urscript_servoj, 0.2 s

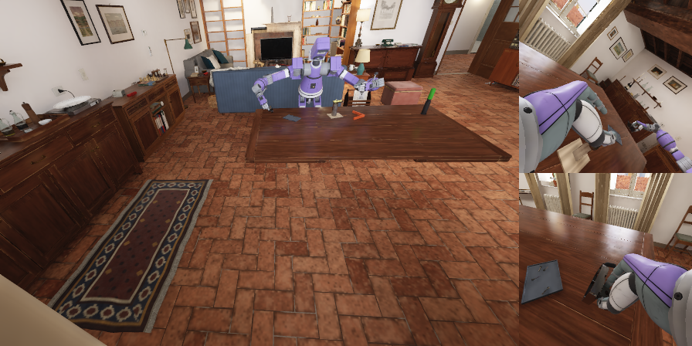R joints 85 72 -47 63 115 -63 -19, 556 -463 848, -5 45 -89, 99 10 0, 7, tips 15 33 124, 15 64 125, 7 45 63, -10 43 56. L joints 66 54 -4 77 131 -81 17, 522 293 1019, -27 -95 -13, -96 28 -2, 24, tips 15 -20 124, 15 -74 125, 6 -44 75, -10 -40 66. Torso joints 318. Base. Camera 2536 -363 1571, -80 -9 -59, -7 100 -5
servoj([1.4810, 1.2495, -0.8286, 1.0962, 2.0014, -1.0959, -0.3387]) # right
rq_move(237) # right
set_thumb([0.015, 0.033, 0.124]) # right
set_index([0.015, 0.064, 0.125]) # right
set_middle([0.007, 0.045, 0.063]) # right
set_ring([-0.010, 0.043, 0.056]) # right
servoj([1.1478, 0.9424, -0.0616, 1.3422, 2.2816, -1.4123, 0.3038]) # left
rq_move(190) # left
set_thumb([0.015, -0.020, 0.124]) # left
set_index([0.015, -0.074, 0.125]) # left
set_middle([0.006, -0.044, 0.075]) # left
set_ring([-0.010, -0.040, 0.066]) # left
set_torso([0.318])
set_base([0.000, 0.000, 0.0000])

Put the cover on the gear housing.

servoj([1.4897, 1.2516, -0.8251, 1.0984, 1.9974, -1.1069, -0.3314]) # right
rq_move(255) # right
set_thumb([0.016, 0.046, 0.120]) # right
set_index([0.017, 0.052, 0.121]) # right
set_middle([0.007, 0.044, 0.064]) # right
servoj([1.1444, 0.9404, -0.0580, 1.3427, 2.2837, -1.4103, 0.3000]) # left
rq_move(189) # left
set_middle([0.006, -0.043, 0.075]) # left
